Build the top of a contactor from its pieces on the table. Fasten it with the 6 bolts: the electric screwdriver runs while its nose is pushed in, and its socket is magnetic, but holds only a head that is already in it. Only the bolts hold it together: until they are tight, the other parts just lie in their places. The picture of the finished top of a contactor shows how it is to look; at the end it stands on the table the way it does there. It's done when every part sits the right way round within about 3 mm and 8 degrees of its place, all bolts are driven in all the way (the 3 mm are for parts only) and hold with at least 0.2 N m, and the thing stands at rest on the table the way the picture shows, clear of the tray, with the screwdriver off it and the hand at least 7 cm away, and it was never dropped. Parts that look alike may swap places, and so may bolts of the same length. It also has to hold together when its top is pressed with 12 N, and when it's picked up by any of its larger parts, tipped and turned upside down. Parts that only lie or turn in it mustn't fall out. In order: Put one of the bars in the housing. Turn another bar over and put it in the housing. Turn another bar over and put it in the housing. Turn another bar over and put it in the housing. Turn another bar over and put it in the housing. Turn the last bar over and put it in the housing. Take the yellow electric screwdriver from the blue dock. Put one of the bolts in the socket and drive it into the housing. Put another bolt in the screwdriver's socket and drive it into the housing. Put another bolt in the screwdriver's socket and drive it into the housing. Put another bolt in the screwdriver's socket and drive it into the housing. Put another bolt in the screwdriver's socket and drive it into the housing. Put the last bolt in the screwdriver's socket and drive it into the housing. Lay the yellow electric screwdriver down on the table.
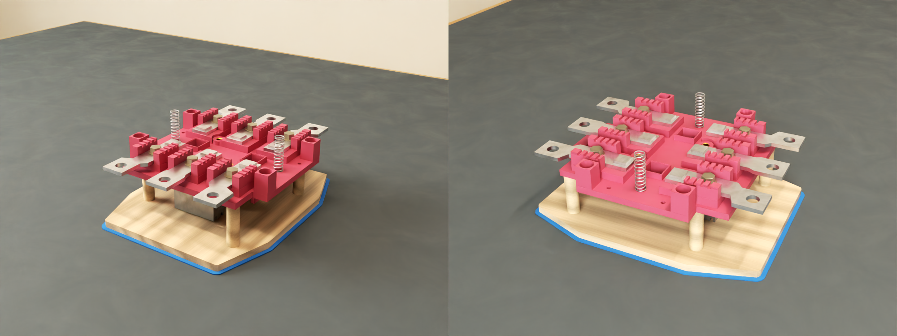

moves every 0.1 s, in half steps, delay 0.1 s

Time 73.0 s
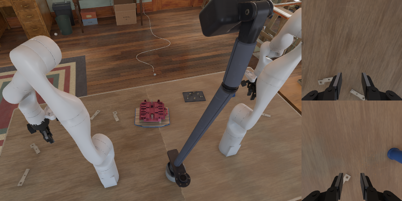C546 R655718469501600498490502599034e639582417 L376713390500600500552500415038e425579364

R595536473500548498500 L428532422500448502500
R593536474500546498500 L430532422498448502500
R581542476500538498500 L430532422498448502500
R561548484500528498500 L430532424500448500500
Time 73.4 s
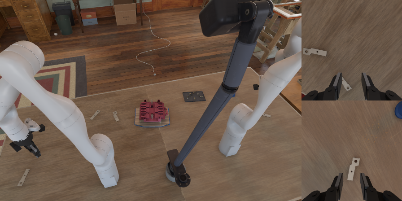C546 R678726462502600498529501596034e649586420 L359720372500600500583500445038e412583364

R533546490500516498500 L428532422500448500500
R511536498 L433534427500448502500
R500518502 L445542440500456502500
L458546455500468502500
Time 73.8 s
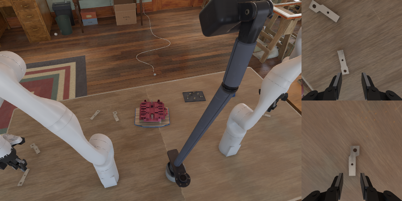C546 R686736459502600498542501591034e657591424 L345727356501600500598499480038e397590362

R500500502500500498500 L478546477500484500500
L489534494
L497518504
L500506502500500502500
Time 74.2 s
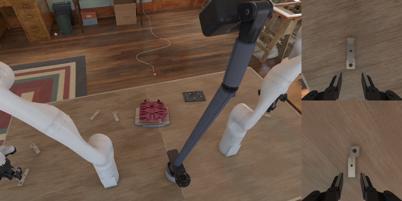C546 R686736460503600499542500591034e657592424 L339736350501600500600499495038e388596360

hold
hold
hold
hold
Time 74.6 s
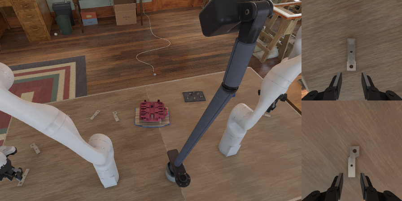C546 R686736460503600499541500591034e657592424 L339737350500600500600500495038e387596360

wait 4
L500504500
L500516498
L500532498
L500544498
L500546500
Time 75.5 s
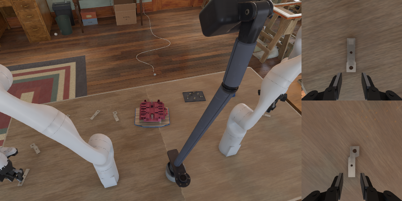C546 R686736460503600499541500591034e657592424 L339740350500600500600500495038e385598360

L500538500
L498526500
L498516500
L500512498
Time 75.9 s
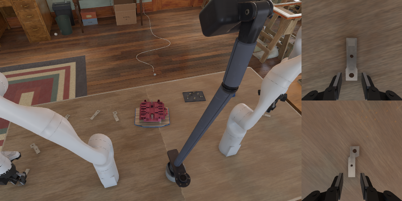C546 R686736460503600499541500591034e657592424 L339748350500600500600500495038e380602359

hold
L500502500
hold
L500500500500502500481
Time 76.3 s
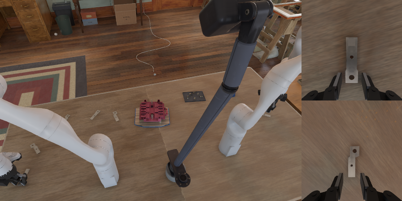C546 R686736459503600499541500591034e657592424 L339750350500600500600500495038e379603359

hold
hold
hold
hold
hold
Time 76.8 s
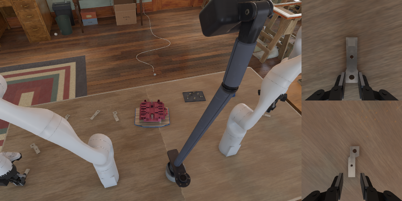C546 R686736460503600499541500591034e657592424 L339750350500600500600500494023e379603359

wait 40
L500492500
L500478500
L504456509500502500500
L516442522500506500500
L536446544502514500500
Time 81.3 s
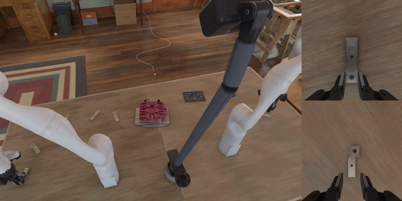C546 R686736459503600499541500591034e657592424 L339745350500600500600500494023e382600359

L554466564502520500500
L567484579502524498500
L568488586502526500500
L569488584504526501500
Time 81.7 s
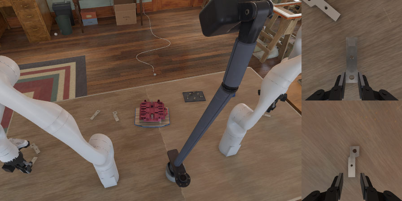C546 R686736460503600499541500591034e657592424 L349737363500600501598500481023e393592363

L570490586504526499500
L570490584504526499500
L573490582504526501500
L573488582504526501500
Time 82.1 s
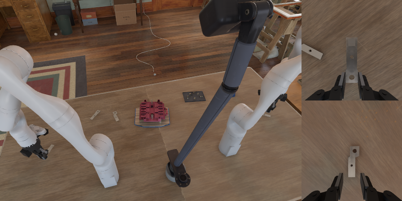C546 R686736459503600499541500591034e657592424 L364735380500600504593501463023e403588369

L570488584504526501500
L569488584504526501500
L571492582504526501500
L571490582504526501500e541492531
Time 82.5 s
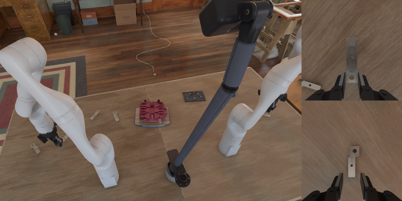C546 R686736460503600499541500591034e657592424 L379733397500600506584503446023e412584374

L576490579504526501500
L580488576504526501500
L584488570504526501500
L588486567504528503500
